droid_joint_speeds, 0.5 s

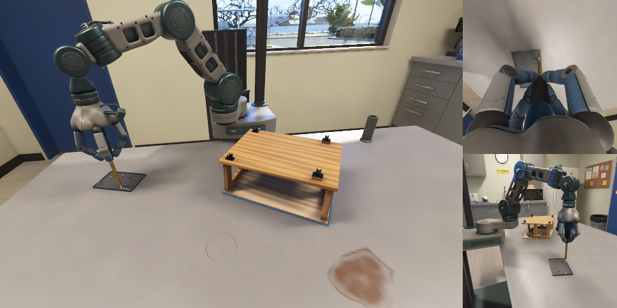R joints 19 42 29 84 -1 67 7, 428 -435 141, 1 0 -100, 38 -93 0, 19, tips 0 -19 155, 19 0 155, 0 19 155, -19 0 155. Torso joints 516. Base. Camera 1024 -125 448, -86 10 -51, 14 99 -4

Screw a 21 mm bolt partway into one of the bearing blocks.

[-0.05, 0.02, -0.01, 0.07, 0.00, -0.06, 0.02, 0.98, 0.000, 0.002, -0.004, 0.000, -0.002, -0.002, 0.002, 0.000, 0.002, -0.002, -0.002, 0.004, -0.001, 0.000, 0.000, 0.000]
